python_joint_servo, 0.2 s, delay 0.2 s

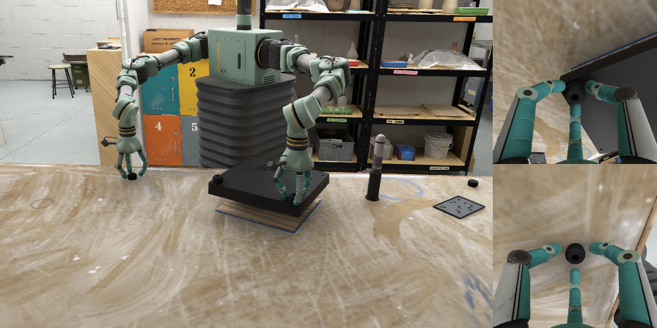R joints 79 11 -105 63 -117 83 21, 578 -59 27, 0 0 -100, -99 -17 0, 50, tips 0 -33 147, 29 17 146, -28 17 147. L joints 88 69 -104 63 -110 90 -103, 467 609 118, -1 0 -100, 34 -94 0, 36, tips 0 26 146, 23 -12 146, -22 -12 146. Torso joints 376. Base. Camera 1341 1207 641, -69 -62 -38, -67 74 1
right.servo_j([1.373, 0.184, -1.825, 1.094, -2.035, 1.450, 0.360])
right.gripper.move(0.050)
right.move_thumb(0.000, -0.033, 0.147)
right.move_index(0.029, 0.017, 0.146)
right.move_middle(-0.028, 0.017, 0.147)
left.servo_j([1.531, 1.204, -1.819, 1.105, -1.919, 1.565, -1.791])
left.gripper.move(0.036)
left.move_thumb(0.000, 0.026, 0.146)
left.move_index(0.023, -0.012, 0.146)
left.move_middle(-0.022, -0.012, 0.146)
torso.move(0.376)
base.move(0.000, 0.000, 0.000)

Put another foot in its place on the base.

right.servo_j([1.355, 0.177, -1.826, 1.074, -2.038, 1.434, 0.356])
left.gripper.move(0.048)
left.move_thumb(0.000, 0.032, 0.147)
left.move_index(0.027, -0.016, 0.146)
left.move_middle(-0.028, -0.015, 0.146)
